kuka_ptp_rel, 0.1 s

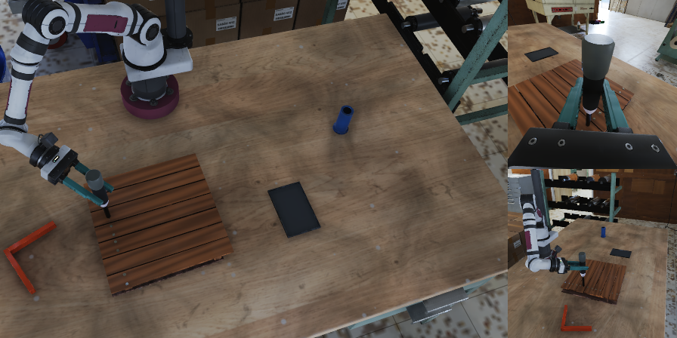R joints 57 48 102 43 95 2, 393 -185 170, 69 66 -31, 69 -73 0, 29. Camera 1003 -117 1210, -47 24 -85, 32 94 8

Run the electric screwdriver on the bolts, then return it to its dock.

PTP_REL {A1 0.08, A2 -0.41, A3 0.87, A4 0.89, A5 -0.47, A6 -0.10}
GRIP(0.4)
